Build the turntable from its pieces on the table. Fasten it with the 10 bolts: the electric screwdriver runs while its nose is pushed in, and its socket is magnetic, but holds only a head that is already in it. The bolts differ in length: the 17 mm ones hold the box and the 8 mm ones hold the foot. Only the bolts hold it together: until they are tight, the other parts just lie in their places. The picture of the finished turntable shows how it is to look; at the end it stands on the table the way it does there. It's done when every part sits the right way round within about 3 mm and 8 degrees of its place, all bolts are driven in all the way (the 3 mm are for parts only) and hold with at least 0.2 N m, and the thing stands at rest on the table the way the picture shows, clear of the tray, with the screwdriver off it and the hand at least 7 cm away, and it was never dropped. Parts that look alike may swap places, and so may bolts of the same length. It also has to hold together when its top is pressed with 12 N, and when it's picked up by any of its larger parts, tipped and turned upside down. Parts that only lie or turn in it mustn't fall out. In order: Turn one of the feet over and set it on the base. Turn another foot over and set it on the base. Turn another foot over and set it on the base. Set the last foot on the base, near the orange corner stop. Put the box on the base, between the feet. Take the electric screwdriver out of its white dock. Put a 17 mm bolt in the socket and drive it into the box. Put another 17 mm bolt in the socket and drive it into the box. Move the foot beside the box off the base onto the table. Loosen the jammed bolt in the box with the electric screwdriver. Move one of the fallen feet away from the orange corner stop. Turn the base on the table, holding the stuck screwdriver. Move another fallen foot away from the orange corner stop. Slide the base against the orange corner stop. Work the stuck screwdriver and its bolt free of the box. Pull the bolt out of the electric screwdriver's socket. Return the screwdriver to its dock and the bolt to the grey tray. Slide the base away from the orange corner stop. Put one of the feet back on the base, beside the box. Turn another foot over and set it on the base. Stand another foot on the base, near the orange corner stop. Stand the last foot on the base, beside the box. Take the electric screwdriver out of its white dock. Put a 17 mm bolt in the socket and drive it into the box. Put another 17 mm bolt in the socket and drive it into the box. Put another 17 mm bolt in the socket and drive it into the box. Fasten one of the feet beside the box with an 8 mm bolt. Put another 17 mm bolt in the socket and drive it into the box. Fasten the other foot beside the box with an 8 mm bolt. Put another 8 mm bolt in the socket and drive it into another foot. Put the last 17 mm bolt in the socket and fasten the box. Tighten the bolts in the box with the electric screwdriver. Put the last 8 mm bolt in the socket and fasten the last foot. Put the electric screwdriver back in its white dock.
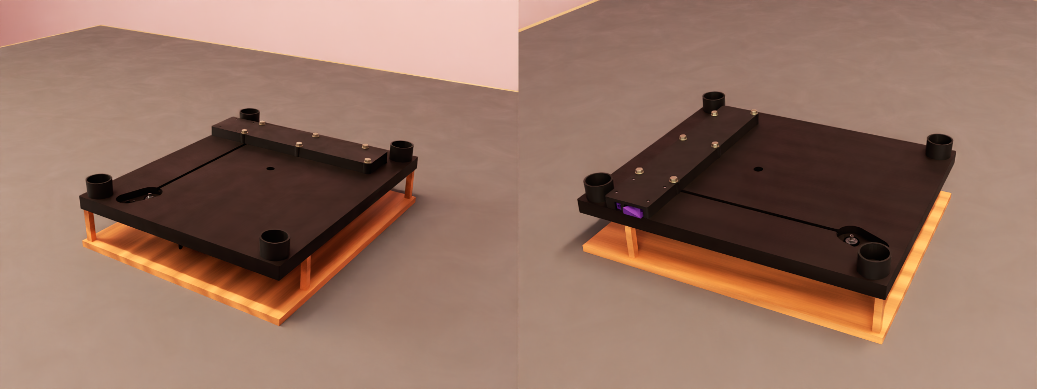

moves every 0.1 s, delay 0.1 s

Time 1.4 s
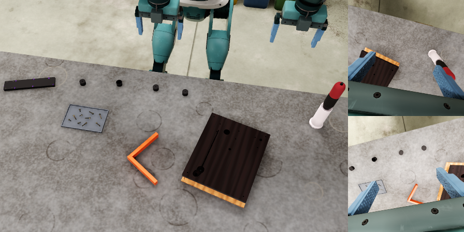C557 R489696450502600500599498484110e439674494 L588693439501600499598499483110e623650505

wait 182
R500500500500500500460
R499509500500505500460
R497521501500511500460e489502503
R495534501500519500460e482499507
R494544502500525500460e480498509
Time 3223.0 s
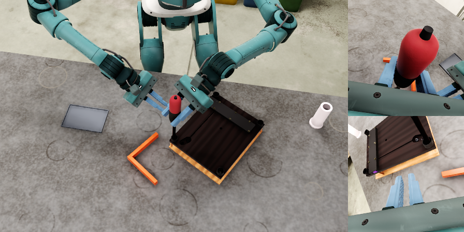C557 R499743414576558472444539427011e400696471 L497719385430552450441499581034e588703466

R538508494495502483500
R529510495497501490500
R523511496
R518512497499500499500
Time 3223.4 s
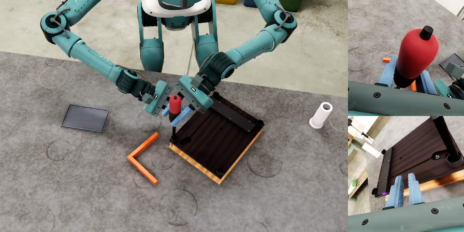C557 R514747410586538467451546426011e407710467 L497719385430552450441499581034e588703466

R511510499
R505508500
R501506500
R501505501
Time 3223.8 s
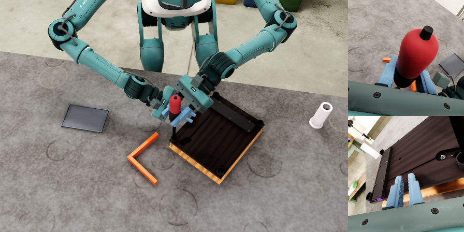C557 R518751409586538467451545425011e410712466 L497719385430552450441499581034e588703466

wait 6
R501504501
hold
hold
hold
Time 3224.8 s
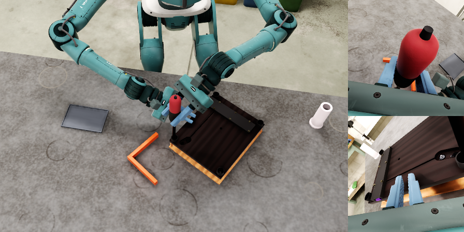C557 R518751409586537466451545425011e410713466 L497718385430552450441499581034e588703466

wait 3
L501500500
L502501500
R501505501 L502502499
hold
R501505502
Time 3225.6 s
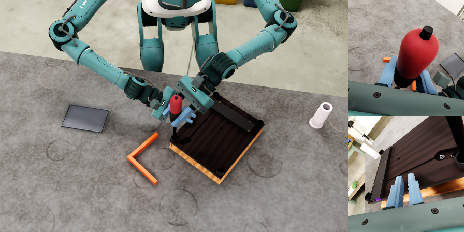C557 R518751409587537466452545425010e410713466 L497719385430552450441499581034e588703467

L501501500
L501502500
L501502500
L501502500
hold
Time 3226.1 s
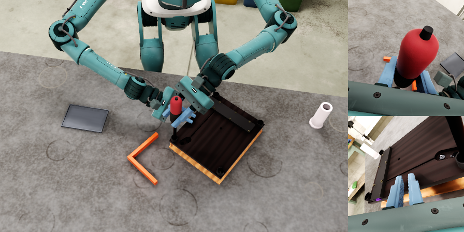C557 R518751409586537466451545425011e410713466 L497720385430552450441499581034e588704467

L500501500
hold
hold
hold
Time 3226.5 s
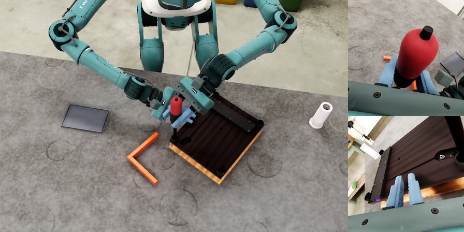C557 R518751409586537466451545425011e410713466 L497721385430552450441499581034e588704467

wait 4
L501500499
hold
hold
L501500500
hold
L500500501
L500500500
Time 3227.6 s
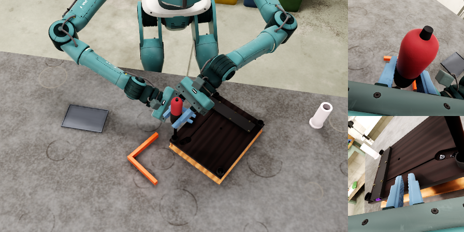C557 R518751409586537466451545425011e410713466 L498721385430552450441499581034e589704467

L500500499
hold
L500500500
L500502500
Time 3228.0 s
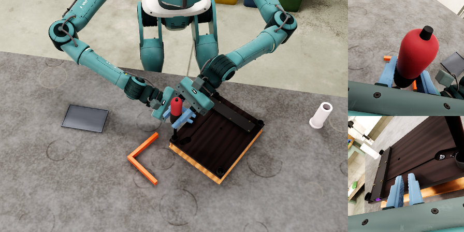C557 R518751409586537466451545425011e410713466 L497721385430552450441499581034e588704467

L500504500
L500506500
L500508500
hold
hold
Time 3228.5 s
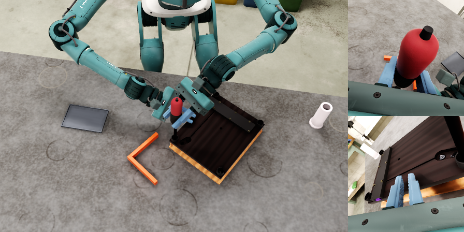C557 R518751409586537466451545425011e410713466 L498722385430551450441499581034e589705467

hold
hold
hold
hold
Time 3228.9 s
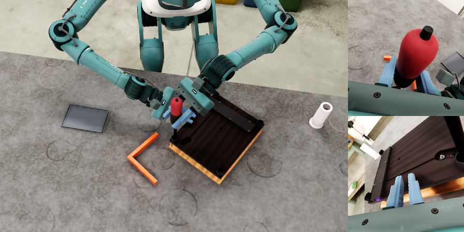C557 R518751409586537466451545425011e410713466 L498722385430551450441499581034e589705467

hold
hold
L500506500
hold
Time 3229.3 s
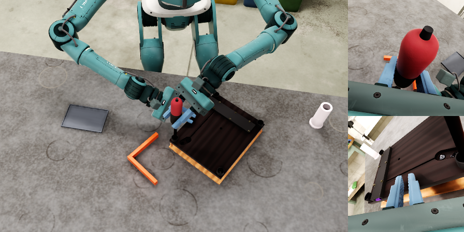C557 R518751409586537466451545425011e410713466 L498722385430551450441499581034e589705467

hold
hold
L500506500
hold
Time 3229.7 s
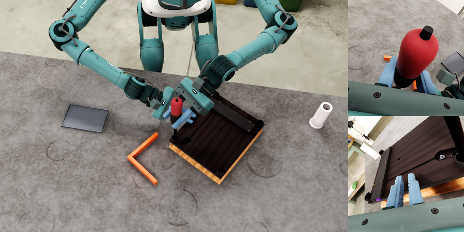C557 R518751409586537466451545425011e410713466 L498722385430551450441499581034e589705467

L500507499
hold
hold
hold
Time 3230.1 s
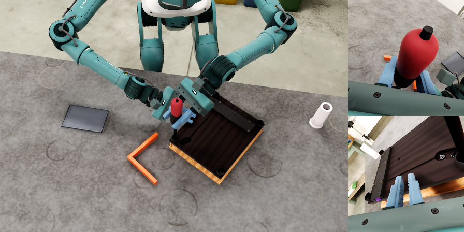C557 R518751409586537466451545425011e410713466 L498722385430551450441499581034e589705467

L499506500
hold
hold
hold
